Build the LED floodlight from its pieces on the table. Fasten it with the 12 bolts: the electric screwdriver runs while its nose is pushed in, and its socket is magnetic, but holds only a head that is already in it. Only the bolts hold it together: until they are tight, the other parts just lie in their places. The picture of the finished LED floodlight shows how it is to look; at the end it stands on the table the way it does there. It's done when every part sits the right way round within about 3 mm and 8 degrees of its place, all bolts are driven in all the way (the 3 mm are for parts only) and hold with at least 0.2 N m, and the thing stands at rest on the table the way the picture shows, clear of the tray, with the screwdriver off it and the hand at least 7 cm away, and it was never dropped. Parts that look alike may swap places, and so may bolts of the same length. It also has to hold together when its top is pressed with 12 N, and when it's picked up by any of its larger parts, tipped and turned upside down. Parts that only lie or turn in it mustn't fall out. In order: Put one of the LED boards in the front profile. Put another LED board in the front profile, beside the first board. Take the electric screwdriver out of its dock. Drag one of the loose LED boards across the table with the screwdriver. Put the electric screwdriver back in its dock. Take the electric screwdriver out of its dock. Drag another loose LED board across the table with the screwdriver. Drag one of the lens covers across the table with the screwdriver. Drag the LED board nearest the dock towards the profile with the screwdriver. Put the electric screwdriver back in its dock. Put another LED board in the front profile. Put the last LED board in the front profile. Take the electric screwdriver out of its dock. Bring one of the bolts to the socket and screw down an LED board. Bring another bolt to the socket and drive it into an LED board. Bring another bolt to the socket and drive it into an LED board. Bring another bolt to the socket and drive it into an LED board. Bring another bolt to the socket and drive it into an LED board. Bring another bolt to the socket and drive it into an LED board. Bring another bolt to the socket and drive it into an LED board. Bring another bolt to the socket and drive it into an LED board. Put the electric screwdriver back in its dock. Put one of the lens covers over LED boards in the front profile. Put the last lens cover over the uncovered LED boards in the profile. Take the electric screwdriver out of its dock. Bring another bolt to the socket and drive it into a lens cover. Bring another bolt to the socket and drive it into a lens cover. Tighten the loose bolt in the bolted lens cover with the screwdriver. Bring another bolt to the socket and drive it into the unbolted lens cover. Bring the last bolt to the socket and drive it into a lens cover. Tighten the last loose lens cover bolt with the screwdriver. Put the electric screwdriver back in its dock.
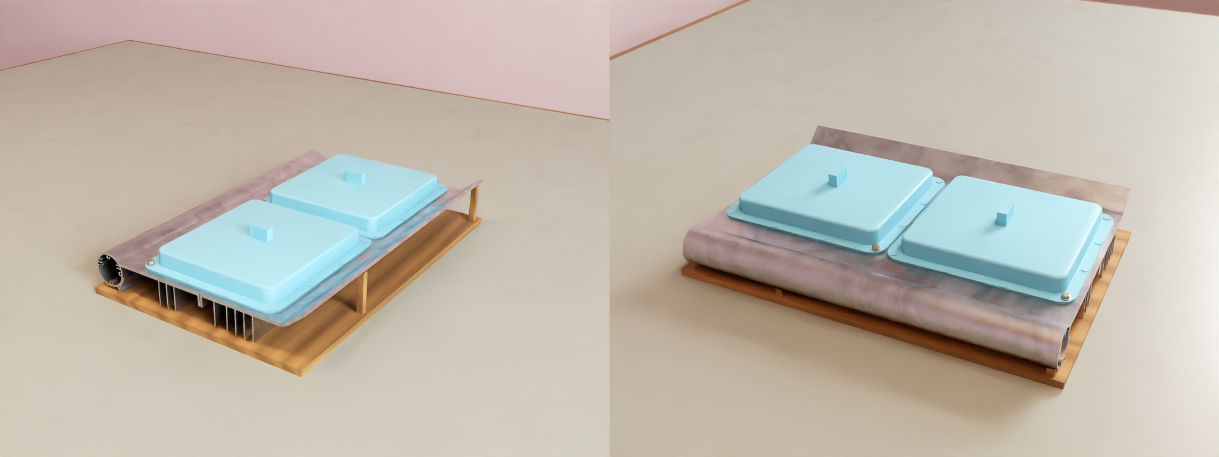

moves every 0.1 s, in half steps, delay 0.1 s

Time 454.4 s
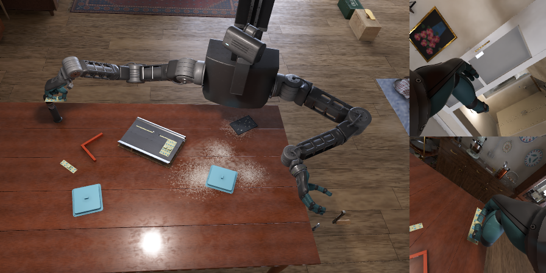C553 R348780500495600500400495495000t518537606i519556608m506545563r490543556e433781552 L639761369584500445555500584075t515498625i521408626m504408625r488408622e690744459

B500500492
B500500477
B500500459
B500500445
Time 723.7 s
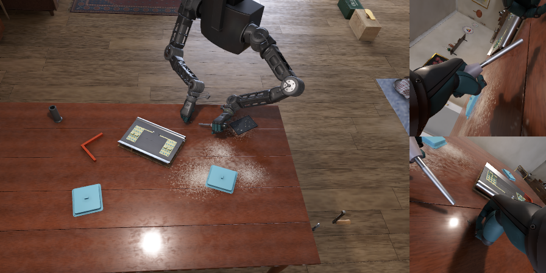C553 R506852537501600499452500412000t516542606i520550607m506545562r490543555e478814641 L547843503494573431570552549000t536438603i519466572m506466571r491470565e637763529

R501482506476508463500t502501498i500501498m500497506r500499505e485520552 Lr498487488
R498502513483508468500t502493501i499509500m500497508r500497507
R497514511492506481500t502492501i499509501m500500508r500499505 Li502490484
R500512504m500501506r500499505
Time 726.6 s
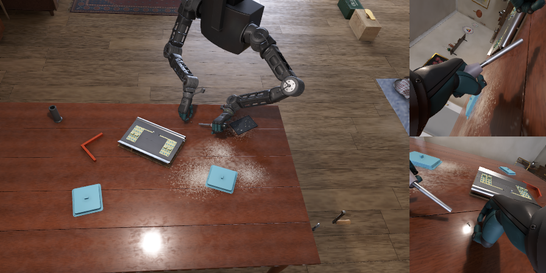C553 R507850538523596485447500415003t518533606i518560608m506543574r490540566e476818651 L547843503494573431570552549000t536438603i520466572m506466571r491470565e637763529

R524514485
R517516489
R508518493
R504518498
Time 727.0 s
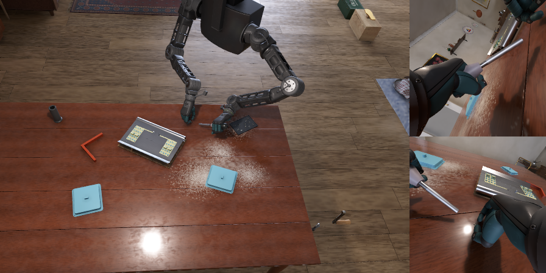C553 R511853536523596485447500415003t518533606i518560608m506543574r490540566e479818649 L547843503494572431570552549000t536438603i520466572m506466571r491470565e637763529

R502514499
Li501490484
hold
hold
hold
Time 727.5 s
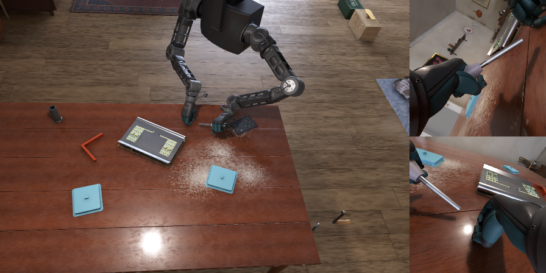C553 R511856535523596485447500415003t518534606i518560608m506543574r490540566e480818649 L547843503494573431570552549000t536438603i519466572m505466571r491470565e637763529

Lr498487489
Ri499501500
Rt500505500i500495500
hold
Li502490484
Ri501495500
hold
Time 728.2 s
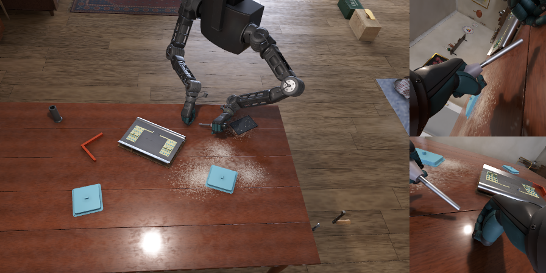C553 R511856535523596485447500415000t518538606i519555608m506543574r490540566e480818649 L547843503494573431570552549000t536438603i519466572m505466571r491470565e637763529

Rt500498500i500499500
Rt500500498i500499498m500500498r500500498
Rm500500497r500500497
R501500502t500503499i500497499m500500497r500500497 Lr499487489
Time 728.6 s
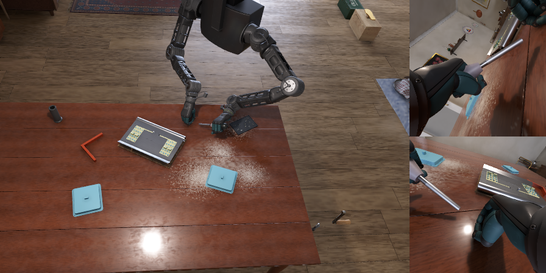C553 R511856535523596485447500415000t518537605i519554607m506543573r490540564e480818649 L547843503494573431570552549000t536438603i519466572m505466571r491470565e637763529

R500494500m500500497r500500497
R500488500m500500497r500500497
R500480500m500500497
R499478498m500500497r500501498
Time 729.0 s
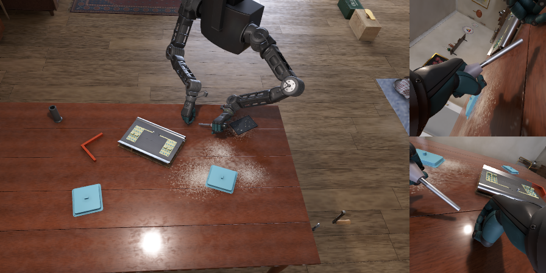C553 R511854536523596485447500415000t518537606i519553608m506543569r490540561e480818649 L547843503494573431570552549000t536438603i519466572m505466571r491470565e637763529

R499480498m500501498
R500486500r500501499 Li503491484
hold
R500498500
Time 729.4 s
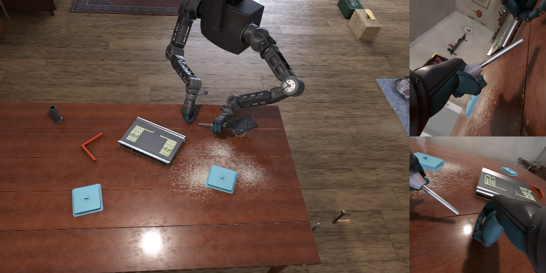C553 R511851536523596485447500415000t518537606i519553608m507544567r490541559e479818648 L547843503494573431570552549000t536438603i520466572m505466571r491470565e637763529

hold
hold
hold
Li502490484
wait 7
Lr499487489
hold
R504490495499498498500
R512478489496494497500e492492489 Li501490484
R507490487497492499500
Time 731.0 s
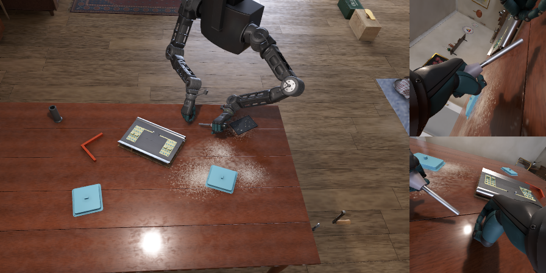C553 R512849535524596485448500415000t518537606i519553608m507544567r490542559e479817647 L547843503494573431570552549000t536438603i520466572m506466571r491470565e637763529

R490520494503492501500
R484538500 L500488500
R491534500 L500470500
R500522500t500502499i500499499 L501450497
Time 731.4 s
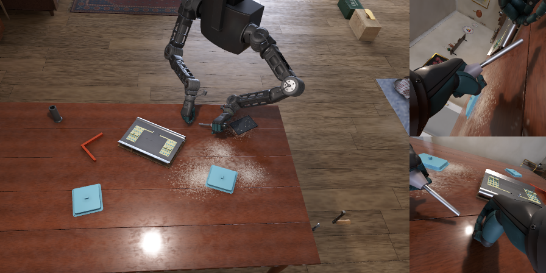C553 R511853534524596487451500413000t518537606i519553608m507544567r490542559e478817647 L547841503494573431570552549000t536438603i519466572m505466571r491470565e638762529

R502510499t500499500i500501500 L503436496502500499500m500489485
Rt500497500i500502500 L510446493
Rt500495501i499505500 L523470488i502490484
R498500501502500504500t500498500i499506500m500500502r500499502 L517508493
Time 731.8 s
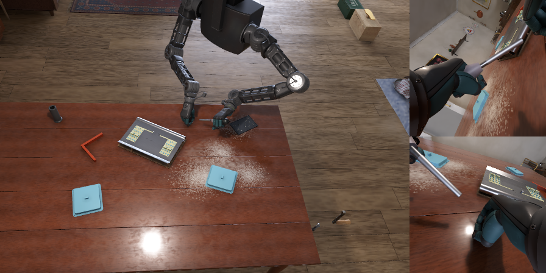C553 R511855534524596487451500413000t518535606i519555608m507544567r490542559e478817647 L549831502495573432570551549000t536438603i519466572m505466571r491470565e646757533

R495498503505500509500m500501503r500499504 L495546507501500502500e469516480
R489498506509500516500m500501503r500499505 L473564517
R488498507512498523500m500500502r500500504 L464558517
R492498507514498526500m500500502 L470546516
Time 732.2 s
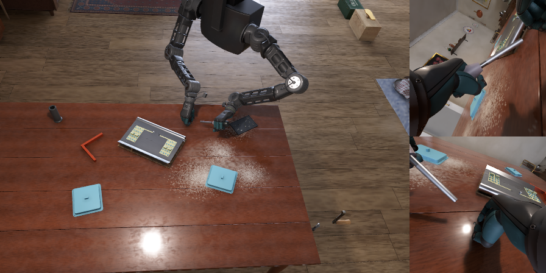C553 R509855535518598490451500413004t518534606i518560608m507545569r490540563e478816646 L548838503494573432570552549000t536438603i519466572m505466571r491470565e640761530

R496500505514500526500t500501500i500499500m500499504r500500502 L478532514
R496500502510500519500t500504500i501495500 L483522511
R498500501505500509500 L484516509m500489484
Ri501495500 L488512507
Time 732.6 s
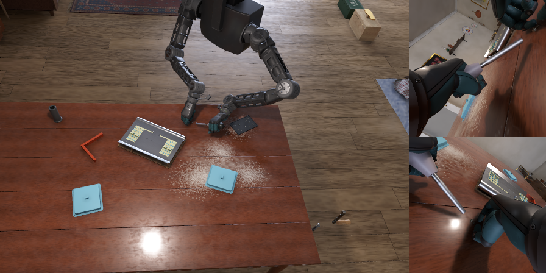C553 R508855536501600499452500412001t518535606i518559608m507544573r490540566e479814641 L542846506494573432570552549000t536438603i519466572m505466571r491470565e631767526

R500502500t500502500i500495500 L494510506r499487488
R502504499i500496500 L497506504
Rt500498500i500499500 Li503491484
Rt500501499i501497499m500500499r500500498
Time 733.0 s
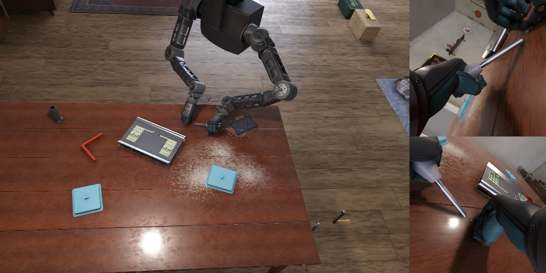C553 R507856536500600500452500412000t518539606i519552608m507544574r490540566e479814641 L541849507494573432569552550000t536438603i519466572m505466571r491470565e628769526

Rt500502499m500500497r500500497 L500500500
Rt500503499i500497499r500500497
R500502500i500498499m500500497r500500497
Ri500498499m500500497r500500497
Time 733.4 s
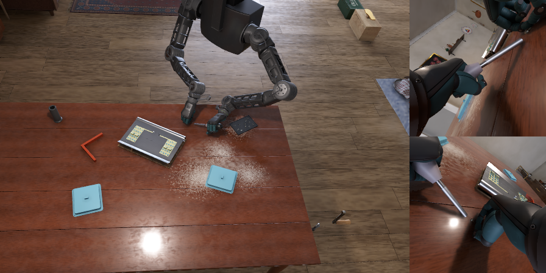C553 R507856536500600500452500412000t518539606i519550607m507544571r490540563e479814641 L541849507494573432569552550000t536438603i520466572m505466571r491470565e628769526

Rt500503499m500500497r500500497 Li502490484
Rm500500497r500501498
hold
Rr500501499 Lr499487489
hold
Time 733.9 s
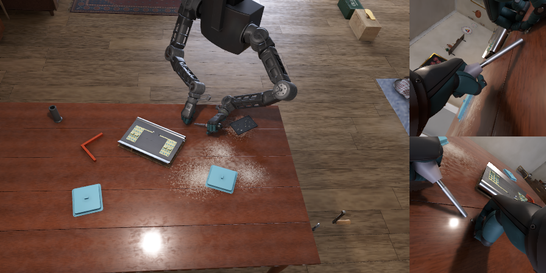C553 R507856536500600500452500412000t517539606i519550607m507544567r490542559e479814641 L541849507494573432569552550000t536438603i520466572m505466571r491470565e628769526

hold
hold
hold
hold
Li501490484
Lr498487489
hold
hold
hold
hold
hold
Lm501489484
Li502490484
hold
hold
hold
hold
Lr499487489
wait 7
Rt501504498i501496498 L498500501501502497500
R501500502t502510494i502491494 L488498495499512498500i503491484m500489484
R499498503t503517489i504485489 L476498490500522500500
R501498502t503521486i504482486m500501498r500501499 L478498494500518500500
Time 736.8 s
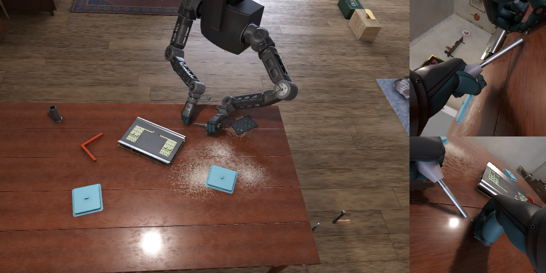C553 R507856537500600500452500412000t517540605i520550607m507544567r490542559e479814641 L538849506488573433573552544000t536438603i520466572m506466571r491470565e629768526

R502498499r500501498 L487500500
R504500498m500500497r500501498 L491500505
R504502498t504521485m500500498r500500498 L496502505i502490484
Rr500500499 L496502505
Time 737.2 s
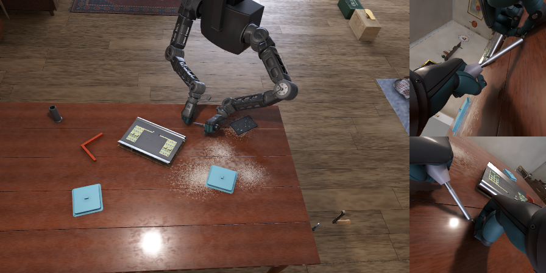C553 R508856536500600500452500412000t517540606i519550607m507545563r490543557e480814641 L536849506486573433575552541000t536438603i520466572m506466571r491470565e629768526

R501502497
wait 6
Li501490484
hold
L498500501
L496500502
L495502503
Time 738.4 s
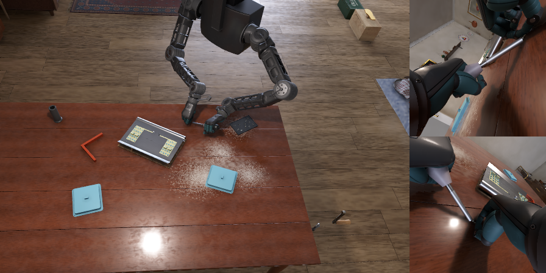C553 R508856536500600500452500412000t517540606i519550607m507545563r490543556e480814640 L536849507486573434575552542000t536438603i519466572m505466571r491470565e628768526

hold
L496500502
L496500502
L495500503
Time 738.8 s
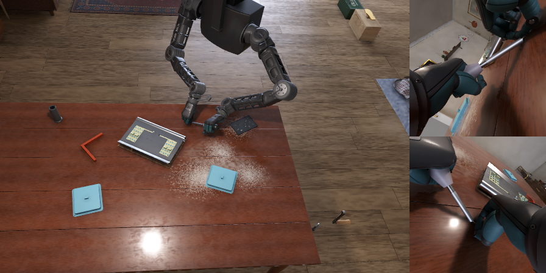C553 R508856536500600500452500412000t517540606i519550607m507545563r490543556e480814640 L535849507485574434575552542000t536438603i519466572m505466571r491470565e628768525

L495500503i502490484r499487489
L496500505e486500496
L496498505
L495496503
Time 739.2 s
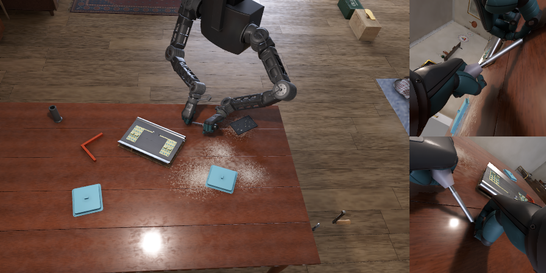C553 R508856536500600500452500412000t517540606i520550607m507545563r490543556e480814640 L534849507486573434575552541000t536438603i519466572m505466571r491470565e627768525

L496496505
L498494501
L502498499
L504502498
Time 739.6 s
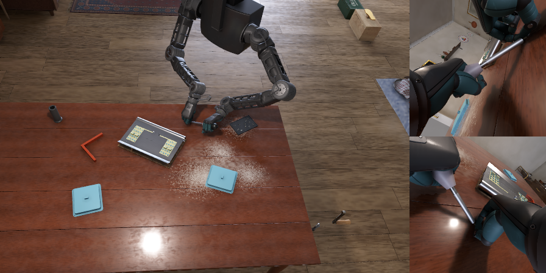C553 R508856536500600500452500412000t517540606i519550607m507545563r490543556e480814640 L534848508486573433575552541000t536438603i519466573m505466571r491470565e626768525

L505504497
L508504498
hold
L503502501
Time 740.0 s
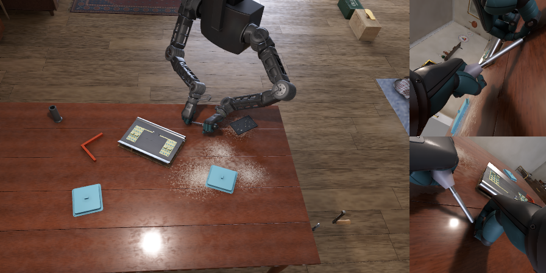C553 R508856536500600500452500412000t517540606i519550607m507545563r490543556e480814640 L534849508486573433574552542000t536438603i519466572m506466571r491470565e627768525

L498500501
L496500502
L497500504i503491484
L497498504
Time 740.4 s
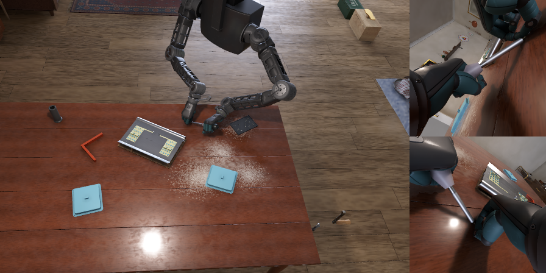C553 R508856536500600500452500412000t517540606i519550607m507545563r490543556e480814640 L534849508486573434574552542000t536438603i519466572m505466571r491470565e627768525

L497496504
L496496502
L497498499
L501502497499500498500
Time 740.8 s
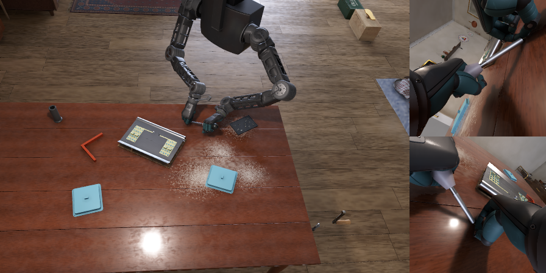C553 R508856536500600500452500412000t517540606i519550607m507545563r490543556e480814640 L534849508486573433575552542000t536438603i520466572m506466571r491470565e626768525

L503504496i502490484r499487488
L504504495
hold
L502502499
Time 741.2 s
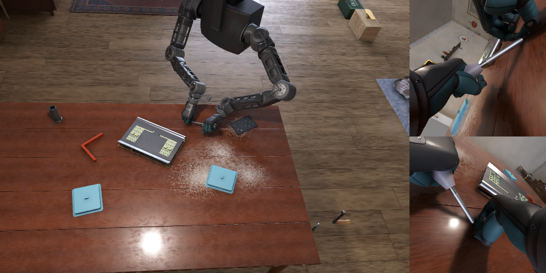C553 R508856536500600500452500412000t517540606i519550607m507545563r490543556e480814640 L534849507486573434575552541000t536438603i520466572m506466571r491470565e627768525

L500502500
L496500502
L496498502
L496496502i501490484
L496494502
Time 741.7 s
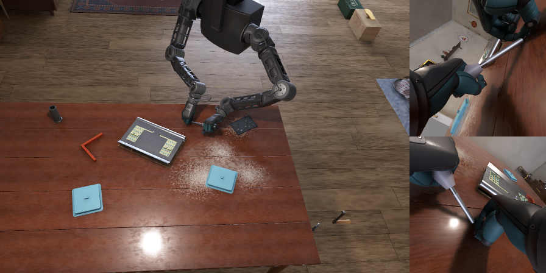C553 R508856536500600500452500412000t517540606i519550607m507545563r490543556e480814640 L534849508486574434575552541000t536438603i520466572m506466571r491470565e627768525

L496494502
L500494500
L505494497m500489485
L511492494
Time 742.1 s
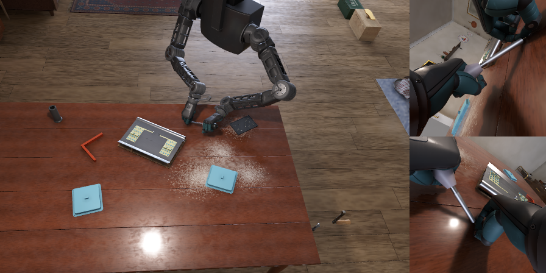C553 R508856536500600500452500412000t517540606i520550607m507545563r490543556e480814640 L534848508486573433575552541000t536438603i519466572m505466571r491470565e627768525

L513490491
L517486489r498487489
L520484487i502490484
L515488490
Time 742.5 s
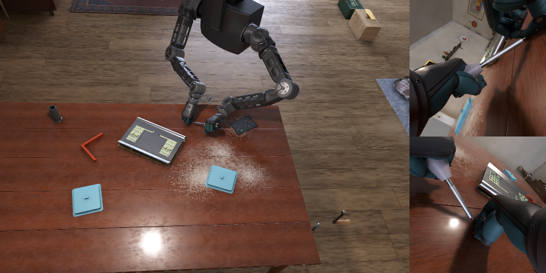C553 R508856536500600500452500412000t517540606i520550607m507545563r490543556e480814640 L538846505487573433575552541000t536438603i519466572m505466571r491470565e631765526

hold
L500496500
hold
hold
